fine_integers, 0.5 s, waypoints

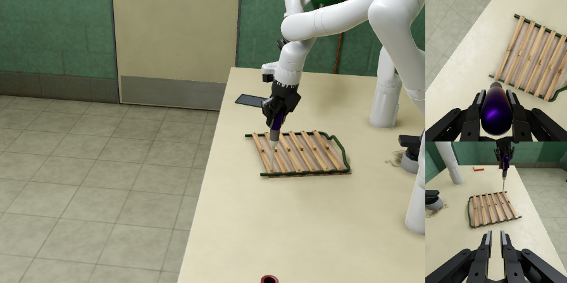R 437 -338 249, 0 83 -56, 100 0 0, 15. L 493 145 214, 12 -17 -98, -80 -61 1, 36. Camera 543 1535 884, 9 -87 -48, -99 -12 3
43660,-33769,24876,-16269,-16310,-8696,1500,49332,14475,21397,27117,-13433,2900,3594

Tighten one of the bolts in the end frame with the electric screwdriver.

43658,-33780,24883,-16325,-16332,-8714,1500,49245,14388,20940,27063,-13370,2859,0
